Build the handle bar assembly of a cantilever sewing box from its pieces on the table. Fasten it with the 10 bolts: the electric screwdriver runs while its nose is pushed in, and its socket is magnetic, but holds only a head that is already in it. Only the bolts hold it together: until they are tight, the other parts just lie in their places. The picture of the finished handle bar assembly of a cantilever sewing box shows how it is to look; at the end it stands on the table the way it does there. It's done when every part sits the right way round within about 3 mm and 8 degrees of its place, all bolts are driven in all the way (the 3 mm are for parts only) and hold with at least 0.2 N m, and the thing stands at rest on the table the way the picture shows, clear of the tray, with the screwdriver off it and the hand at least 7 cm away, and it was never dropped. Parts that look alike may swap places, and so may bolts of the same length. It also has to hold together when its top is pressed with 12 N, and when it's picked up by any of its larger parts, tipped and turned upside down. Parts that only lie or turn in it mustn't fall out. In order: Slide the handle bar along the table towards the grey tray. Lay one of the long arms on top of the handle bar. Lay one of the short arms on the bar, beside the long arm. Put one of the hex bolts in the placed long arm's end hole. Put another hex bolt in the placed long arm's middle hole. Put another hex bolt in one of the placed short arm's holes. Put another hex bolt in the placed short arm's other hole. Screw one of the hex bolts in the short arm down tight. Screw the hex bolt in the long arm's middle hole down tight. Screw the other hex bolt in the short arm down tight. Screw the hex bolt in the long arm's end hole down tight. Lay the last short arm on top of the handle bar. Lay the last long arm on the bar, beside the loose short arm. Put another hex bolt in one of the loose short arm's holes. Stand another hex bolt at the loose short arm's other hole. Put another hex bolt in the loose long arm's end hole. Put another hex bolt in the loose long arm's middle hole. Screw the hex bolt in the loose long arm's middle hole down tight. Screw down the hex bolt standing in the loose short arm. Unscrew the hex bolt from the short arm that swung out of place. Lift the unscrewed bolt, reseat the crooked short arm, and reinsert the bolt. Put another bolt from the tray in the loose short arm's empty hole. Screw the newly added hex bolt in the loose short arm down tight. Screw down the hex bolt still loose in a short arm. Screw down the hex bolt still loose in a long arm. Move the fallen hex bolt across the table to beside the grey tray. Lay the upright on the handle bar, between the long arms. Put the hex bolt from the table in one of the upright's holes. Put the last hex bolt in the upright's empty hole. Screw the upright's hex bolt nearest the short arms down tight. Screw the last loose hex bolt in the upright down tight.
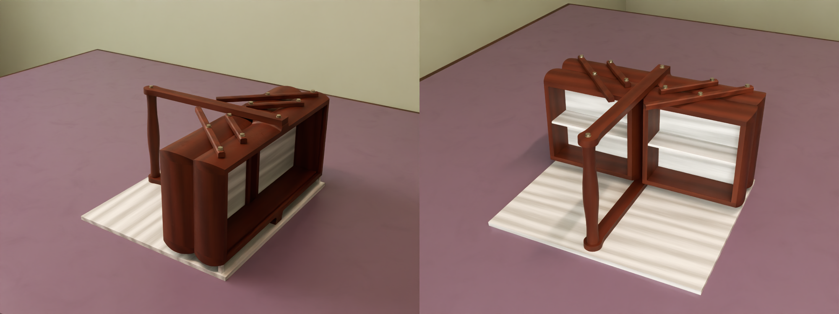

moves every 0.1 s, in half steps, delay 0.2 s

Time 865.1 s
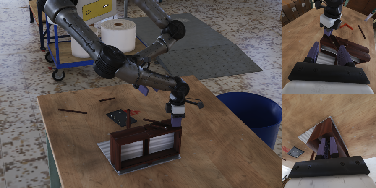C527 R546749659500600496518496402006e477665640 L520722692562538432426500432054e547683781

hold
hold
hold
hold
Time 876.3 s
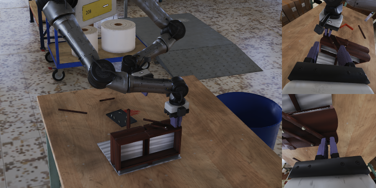C527 R549749662504600502574496567010e468682649 L521723692562538432426500432054e547683781

R500500497500380500500
R498500499500380500500
R499500502500380500500
R500500500500382500500
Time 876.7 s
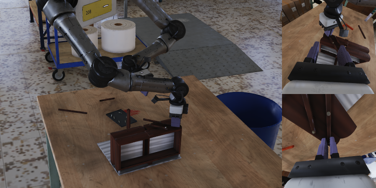C527 R547749663500600504482496598010e470678645 L521722692562538432426500432054e547683781

R500500500500382500500e511476488
R500500500500380500500
R500500500500380500500
R500500500500382500500
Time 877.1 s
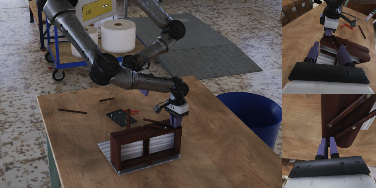C527 R546749663497600503412496548010e472673643 L521723692562538432426500432054e547683781

R500500500500382500500
R500500497500380500500
R500500500500380500500e512480492
R500500500500380500500
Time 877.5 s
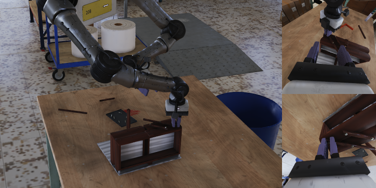C527 R545749662496600500408496461010e474670642 L520723692562538432426500432054e547683781

R502500501500380500500
R502500501500380500490
R500500500500380500500
R500498500500386500500e508482497
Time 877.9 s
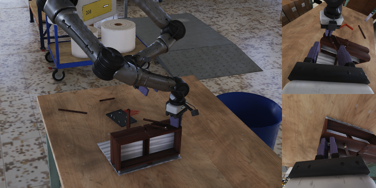C527 R545749660498600497463496407010e476667641 L520723692562538432426500432054e547683781

R500498500500426500500
R502500501500472500500
hold
hold
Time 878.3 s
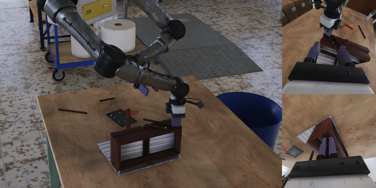C527 R546749660500600496517496402005e477664640 L521723692562538432426500432054e547683781

hold
hold
hold
hold
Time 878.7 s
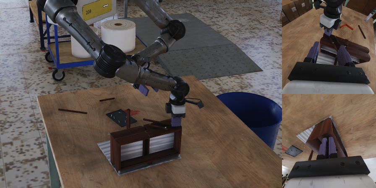C527 R546749660500600496517496402004e477664640 L520723692562538432426500432054e547683781

hold
hold
hold
R499500502500512500500
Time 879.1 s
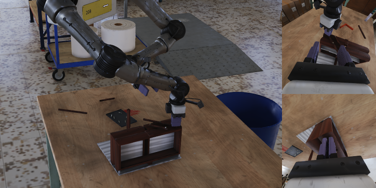C527 R546749660500600496517496402004e477664640 L520723692562538432426500432054e547683781

R500502503501554498500
R500502503501596498500
R500502503500614500500
R500502500502616501500e495512503
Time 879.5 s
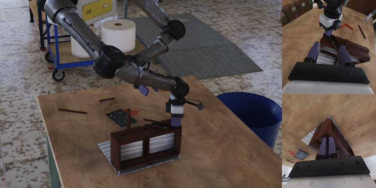C527 R545749660499600496469496405004e476666640 L520723692562538432426500432054e547683781

R500502500502618501500
R500502500500618500500
R500502500498618499500
R500502500500618500500e493514505
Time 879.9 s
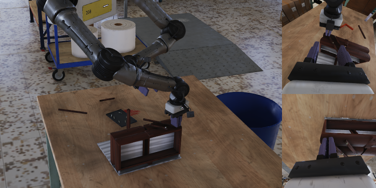C527 R545749662496600499407496463004e475669641 L521723692562538432426500432054e547683781

R500502500500618500500
R499502502500618500500
R499502502500616500500
R500502500500618500500
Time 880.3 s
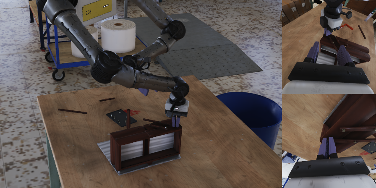C527 R546749663497600502413496549004e473672643 L521722692562538432426500432054e547683781

R500502500500618500500e494514510
R499502502501616498500
R499502502501618498500
R499502502502618501500
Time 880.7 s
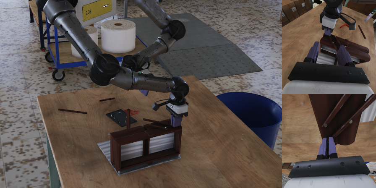C527 R548749663500600504471496596004e471676645 L521722692562538432426500432054e547683781

R499502502500618500500
R499502502500616500500e491518513
R499502502501616498500
R499502502501618498500
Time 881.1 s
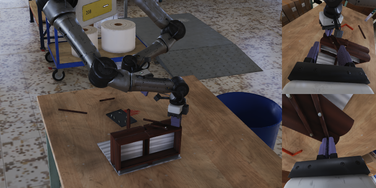C527 R549749662503600503556496583004e469680648 L521723692562538432426500432054e547683781

R499502502500618500500
R499502502500618500500e496516520
R500502500500618500500
R498504499500618500500
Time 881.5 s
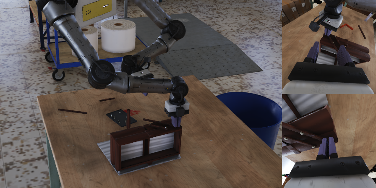C527 R549749661505600499600495499005e467685652 L521722692562538432426500432054e547683781

R498504499500618500500
R498504499500618500500e494520524
R497504500500618500500
R497502500500596500514
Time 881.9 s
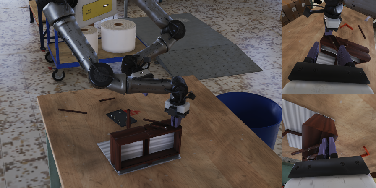C527 R548749660503600497570496429005e466689658 L520723692562538432426500432054e547683781

R497502500500510500505
R499502502500424500500
R499500502500386500500
R500500500500382500500
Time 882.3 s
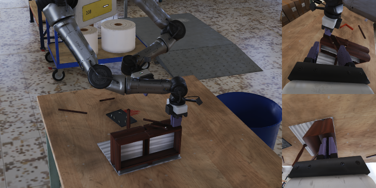C527 R547749660503600497569496428010e466690659 L521723692562538432426500432054e547683781

R501500498500382500500
R501500498500382500500
R498500499500382500500e508476473
R498500499500382500500
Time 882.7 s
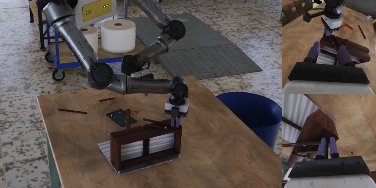C527 R549749661504600499600496497010e467686654 L521723692562538432426500432054e547683781

R501500498500382500500
R502500501500382500500
R500500500500382500500
R498500499500384500500e510478480
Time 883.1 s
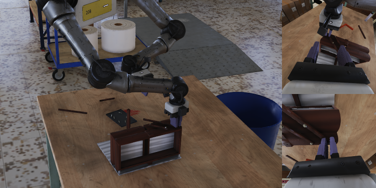C527 R549749663503600503557496582010e468682649 L521723692562538432426500432054e547683781

R500500497500384500500
R501500498500382500500
R500500500499382502500
R498500499500382500500
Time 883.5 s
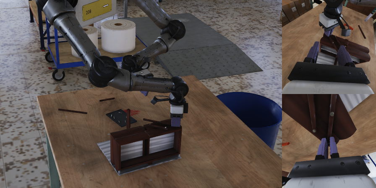C527 R548749663501600504483496598010e470677645 L521723692562538432426500432054e547683781

R500500500500382500500
R500500500500382500500e511478488
R500500503500382500500
R498500499500384500500
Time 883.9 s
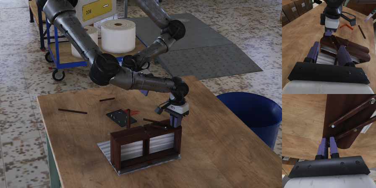C527 R546749663497600502408496539010e472673643 L521723692562538432426500432054e547683781

R500500500500384500500
R501500498500382500500
R500500500500382500500
R498500499500382500500e511480494
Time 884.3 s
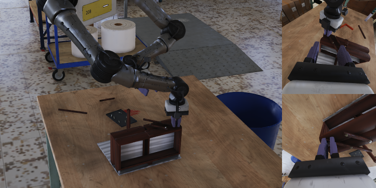C527 R545749662496600500407496464010e474670642 L520723692562538432426500432054e547683781

R500500497500382500500
R501500498500382500490
R502500501500382500500
R500500500500394500500
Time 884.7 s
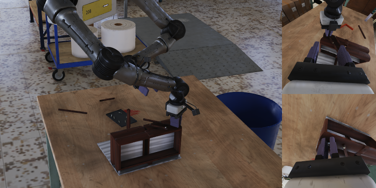C527 R545749660498600497469496405010e476666641 L521723692562538432426500432054e547683781

R500500500500436500500
hold
hold
hold
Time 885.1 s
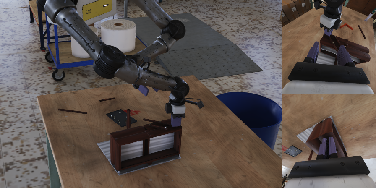C527 R546749659500600496519496402005e477665640 L521723692562538432426500432054e547683781

hold
hold
hold
hold
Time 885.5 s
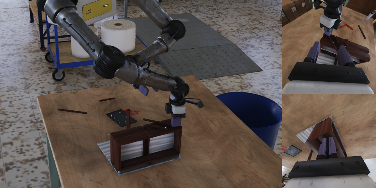C527 R546749659500600496519496402005e477665640 L520723692562538432426500432054e547683781

hold
hold
hold
hold
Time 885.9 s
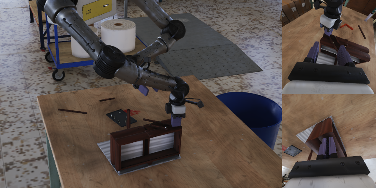C527 R546749659500600496519496402005e477665640 L521723692562538432426500432054e547683781

hold
hold
hold
hold
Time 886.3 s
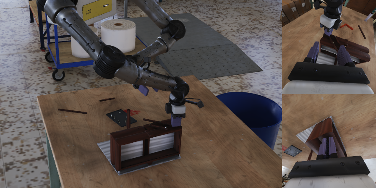C527 R546749659500600496519496402005e477665640 L521723692562538432426500432054e547683781

hold
hold
hold
hold
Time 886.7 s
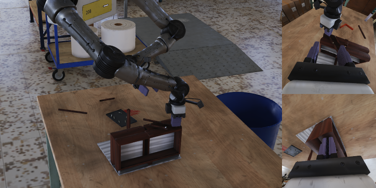C527 R546749659500600496519496402005e477665640 L521723692562538432426500432054e547683781

hold
hold
hold
hold
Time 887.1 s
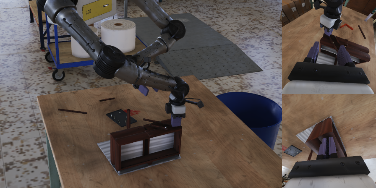C527 R546749659500600496519496402005e477665640 L521723692562538432426500432054e547683781

hold
hold
hold
hold
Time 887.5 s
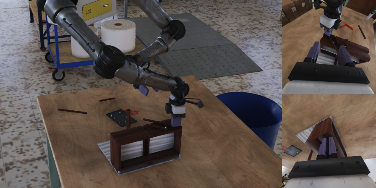C527 R546749659500600496519496402005e477665640 L521723692562538432426500432054e547683781

hold
hold
hold
hold
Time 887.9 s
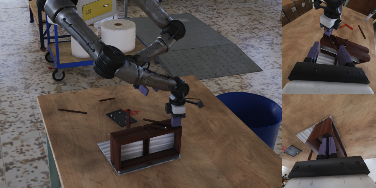C527 R546749659500600496519496402005e477665640 L521723692562538432426500432054e547683781

hold
hold
hold
hold
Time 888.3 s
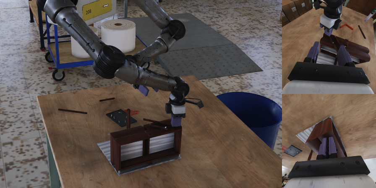C527 R546749659500600496519496402005e477665640 L521723692562538432426500432054e547683781

hold
hold
hold
hold
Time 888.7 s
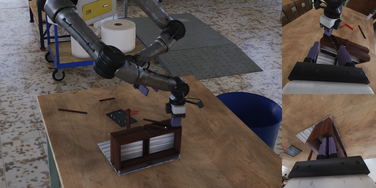C527 R546749659500600496519496402005e477665640 L521723692562538432426500432054e547683781

hold
hold
hold
hold
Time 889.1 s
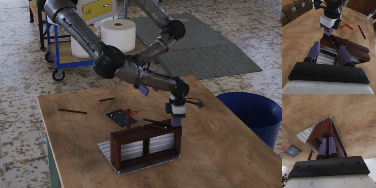C527 R546749659500600496519496402005e477665640 L521723692562538432426500432054e547683781

hold
hold
hold
hold
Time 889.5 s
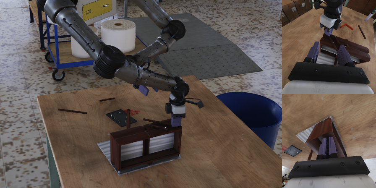C527 R546749659500600496519496402005e477665640 L521723692562538432426500432054e547683781

L501504493500496500500
R499506502 L509518468500482500500
R497510503 L515532447500472500500
R496514502 L516538439498468499500
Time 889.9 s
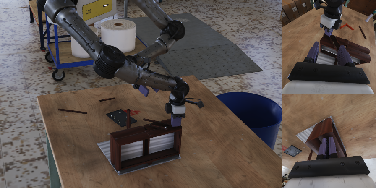C527 R546749659500600496519496402005e476665640 L522725687568538437432500426054e545685778

R495518503 L516536445500468500500
R492522503 L513530455500472500500
R492526503 L511524467500480500500
R489530504 L507516480500486500500e481504467
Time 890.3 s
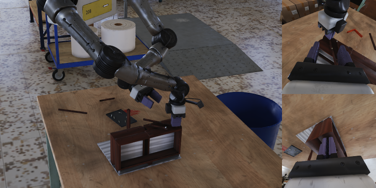C527 R546749659500600496519496402005e476665641 L525732676579537452448499414054e533691764

R488534505500506500500e498512506 L502510491
R486536504500522500500 L500504497
R486536504502542501500 L497502503502498501500
R486536504502562501500
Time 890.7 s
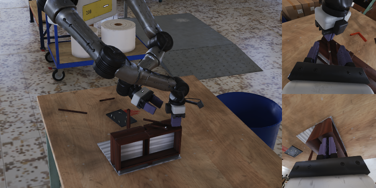C527 R546749660501600496512496401005e476665640 L526734672582537457454499411054e530691760

R486536504502570501500
R486536504500564503500
R486536504500550503500
R486538504500534503500
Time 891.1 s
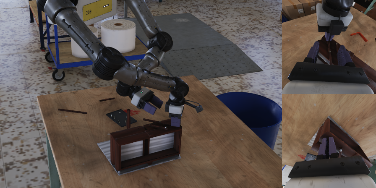C527 R546749660499600497464497407005e475667640 L527734672583537458455500411054e530691760

R486538504500520503500
hold
hold
hold
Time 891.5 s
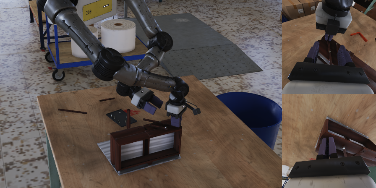C527 R545749660498600497453497412005e475668641 L526734672583537458455500411054e530691760

hold
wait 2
R483538504 L500502503
R483540504 L507506498
R482542505 L518510492
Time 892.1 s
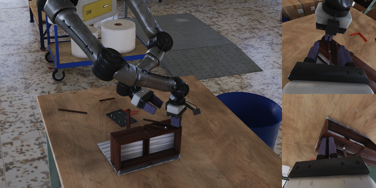C527 R545749660498600497453497412005e475668641 L527734672583537458455500411054e530691760

R480544504 L523514489
L528516487
L528516487
L528516487500502500500
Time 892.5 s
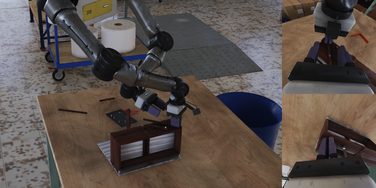C527 R545749660499600497453497412005e475668640 L534737668583537458455500411054e531690758

L528518487
L523518489
L515514492
L510510498
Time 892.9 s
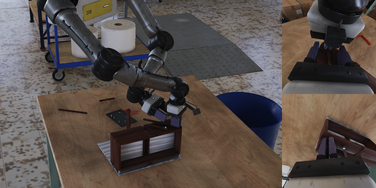C527 R545749660499600497453497412005e475668640 L540740665583537457454500411054e530689756

L506506500
L504504501502500501460
L502504501502500501460
L497504503500500500460
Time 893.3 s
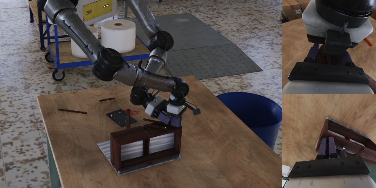C527 R545749660499600497453497412005e475668640 L542741664582537457454500411054e530689755

L495504503
L493504505500500500460
L495504506500500500464
hold
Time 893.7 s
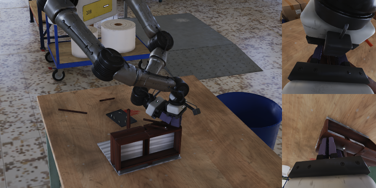C527 R545749660499600497453496412005e475668640 L543741663583537457454500411032e530689754

hold
hold
hold
hold
